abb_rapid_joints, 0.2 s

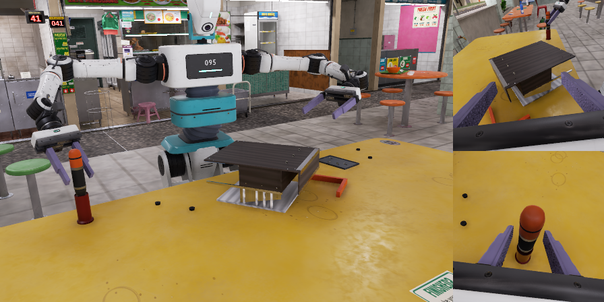R joints 58 100 -80 88 -38 37 -65, 468 -559 144, 68 28 -68, 39 -92 0, 60. L joints 73 76 -83 83 -22 69 -92, 486 286 238, 20 -91 -36, -98 -21 0, 128. Torso joints 341. Base. Camera 1543 -577 500, -87 40 -29, 42 91 -4
T_ROB_R: MoveAbsJ [58.4,100.0,-80.2,88.0,-38.3,36.8,-64.8], vmax, fine, tool0;
T_ROB_R: g_MoveTo 59.7;
T_ROB_L: MoveAbsJ [73.4,76.3,-82.8,83.3,-21.9,69.1,-92.3], vmax, fine, tool0;
T_ROB_L: g_MoveTo 127.8;
Set_torso [341.1];
Set_base [0.0,0.0,0.0];

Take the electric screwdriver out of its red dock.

T_ROB_R: MoveAbsJ [58.0,98.6,-80.3,87.4,-38.8,35.7,-64.4], vmax, fine, tool0;
